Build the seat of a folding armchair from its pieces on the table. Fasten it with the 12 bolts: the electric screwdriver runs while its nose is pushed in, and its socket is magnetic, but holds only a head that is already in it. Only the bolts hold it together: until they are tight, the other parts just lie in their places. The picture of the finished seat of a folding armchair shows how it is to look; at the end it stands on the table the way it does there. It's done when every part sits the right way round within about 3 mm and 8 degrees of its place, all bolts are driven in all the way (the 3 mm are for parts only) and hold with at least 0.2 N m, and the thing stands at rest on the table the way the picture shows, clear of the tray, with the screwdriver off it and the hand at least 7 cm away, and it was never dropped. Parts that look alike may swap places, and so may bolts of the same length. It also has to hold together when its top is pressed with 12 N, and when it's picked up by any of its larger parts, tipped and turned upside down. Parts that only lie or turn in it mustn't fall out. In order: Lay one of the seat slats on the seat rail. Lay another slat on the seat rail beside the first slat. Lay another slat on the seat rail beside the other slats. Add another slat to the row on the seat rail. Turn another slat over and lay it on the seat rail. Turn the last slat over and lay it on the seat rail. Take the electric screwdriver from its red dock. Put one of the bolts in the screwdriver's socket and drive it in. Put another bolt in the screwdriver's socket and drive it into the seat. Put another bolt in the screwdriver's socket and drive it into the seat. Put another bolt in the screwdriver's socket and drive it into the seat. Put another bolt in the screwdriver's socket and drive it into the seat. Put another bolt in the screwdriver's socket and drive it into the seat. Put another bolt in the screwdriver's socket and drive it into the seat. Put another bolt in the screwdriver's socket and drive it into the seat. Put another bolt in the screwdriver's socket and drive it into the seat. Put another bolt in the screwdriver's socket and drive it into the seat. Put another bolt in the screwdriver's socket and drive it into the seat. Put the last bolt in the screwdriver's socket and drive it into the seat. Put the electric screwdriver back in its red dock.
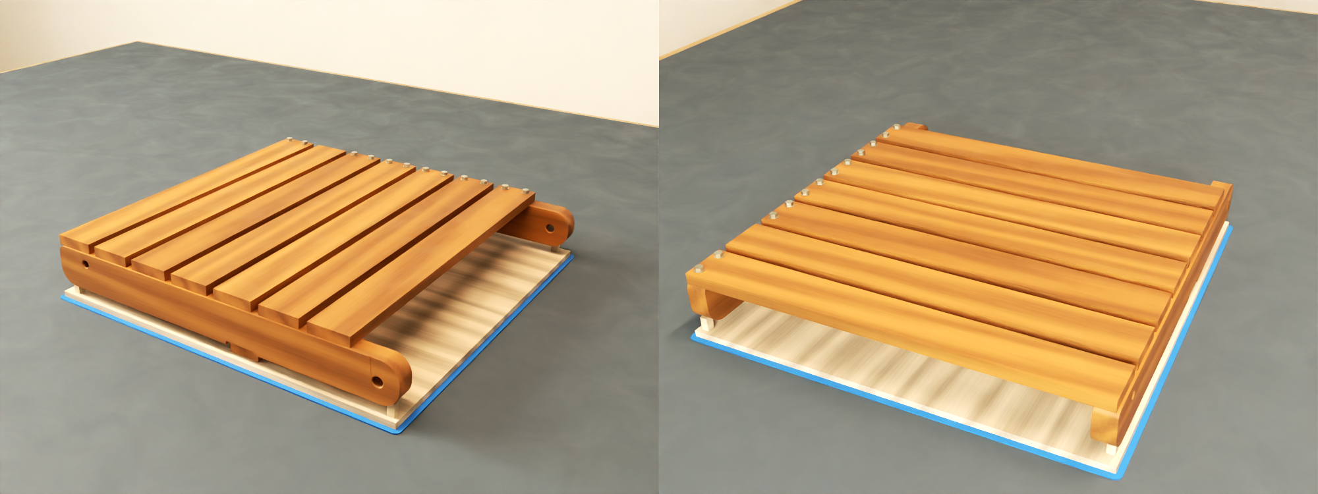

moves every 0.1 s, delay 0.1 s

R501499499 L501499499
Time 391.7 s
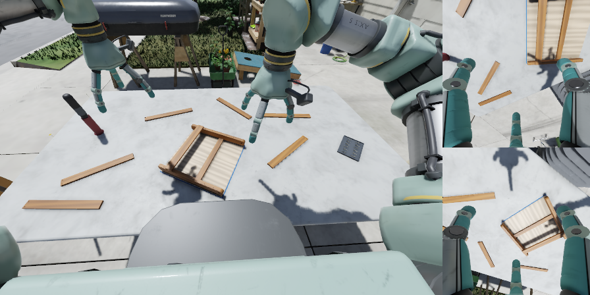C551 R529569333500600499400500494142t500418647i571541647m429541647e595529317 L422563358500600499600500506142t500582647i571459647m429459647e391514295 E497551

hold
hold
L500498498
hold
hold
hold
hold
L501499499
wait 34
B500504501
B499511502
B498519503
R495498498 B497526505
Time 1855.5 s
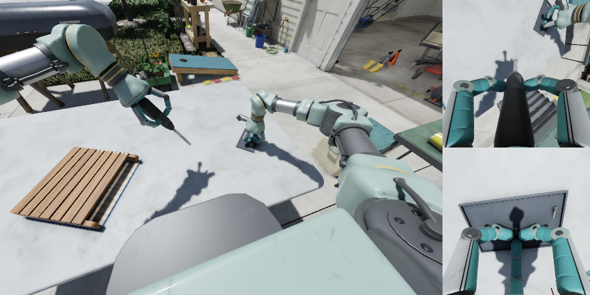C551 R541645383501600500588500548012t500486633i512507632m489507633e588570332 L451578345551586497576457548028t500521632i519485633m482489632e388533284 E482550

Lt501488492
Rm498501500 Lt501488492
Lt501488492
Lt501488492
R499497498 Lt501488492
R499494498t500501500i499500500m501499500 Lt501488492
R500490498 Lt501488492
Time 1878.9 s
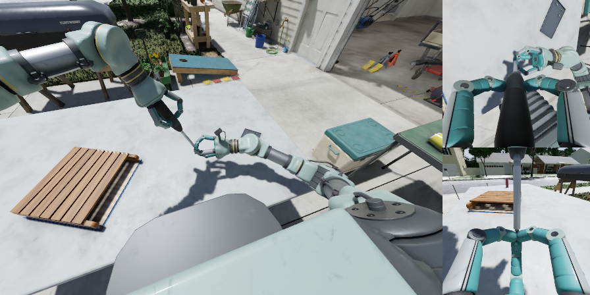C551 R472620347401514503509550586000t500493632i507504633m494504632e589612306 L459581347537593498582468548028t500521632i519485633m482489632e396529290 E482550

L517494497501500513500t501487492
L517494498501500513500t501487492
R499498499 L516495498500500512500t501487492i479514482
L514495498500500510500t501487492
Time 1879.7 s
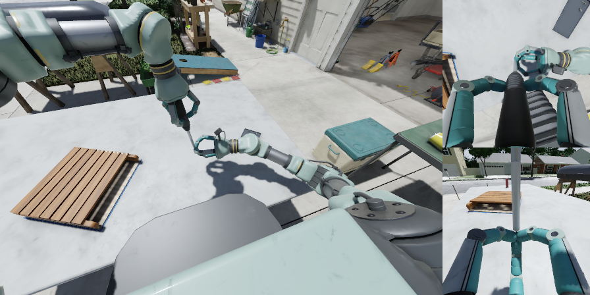C551 R472620347401514503509550586000t500493632i507504633m494504632e589612306 L468579346512599499587490548028t500521632i519485633m482489632e413518295 E482550

L500498498500500500500t501486491i478514482
hold
Lt501486491
Lt501486491i479514483
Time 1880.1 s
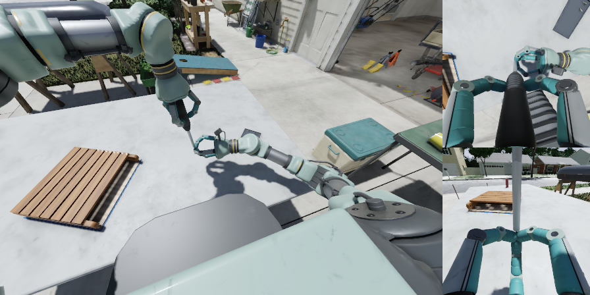C551 R472620347401514503509550586000t500493632i507504633m494504632e589612306 L469579346511599499587491548028t500521633i519485633m482489632e414518296 E482550

Lt501486491
Lt501487491
L499498499t501487491
L501498504496498501500t501487491
L504498509492495503500t501486491i479514482
L509498511491492507500t501486491
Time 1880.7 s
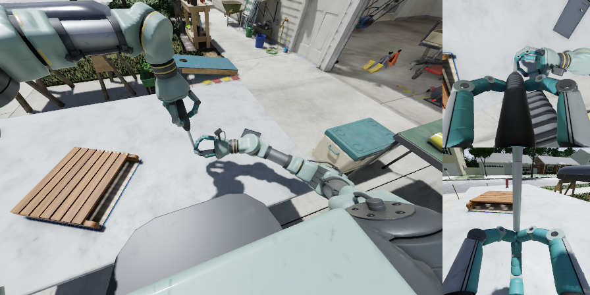C551 R472619347401514503509550586000t500493632i507504633m494504632e589612306 L469579347511599497587492549028t500521632i519486633m482489632e415518296 E482550

L514498508493491510500t501486491
L517498501498490513500t501486491
L517499492504488514500t501486491i479514483
L512498484510488511500t501486491
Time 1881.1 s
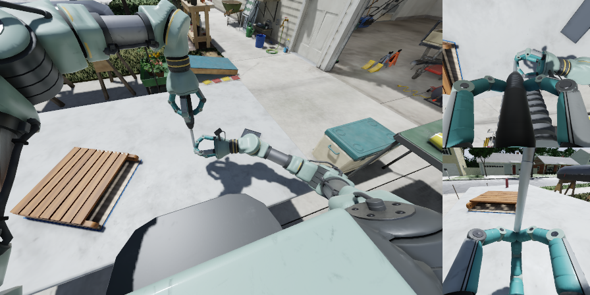C551 R472620347401513503509550586000t500493632i507504633m494504632e589612306 L473579350500599488581507559028t500521632i519485633m482489632e430517300 E482550

L506498479514488506500t501486491i479514482
Rm504497497 L496497479515487498500t501486491i478514482m518509487
L487498482513487491500t501486491i478514481
L480498491506487486500t501486491
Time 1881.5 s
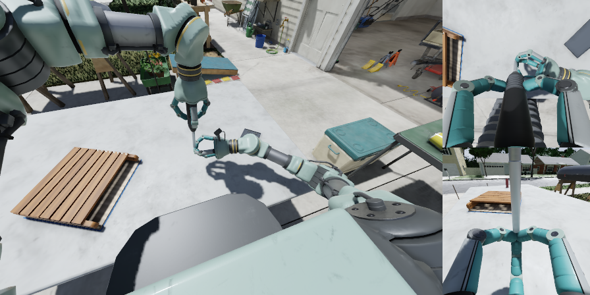C551 R472619347401513503509550586000t500493633i507504633m494504632e588612306 L476579344492600503569503572028t500521632i519485633m482489632e427512298 E482550

L478499500499487485500t501486491i478515481
L483499510492487487500t501486491
L490498516487488492500t501486491
L501498518485488500500t501486491i478514482
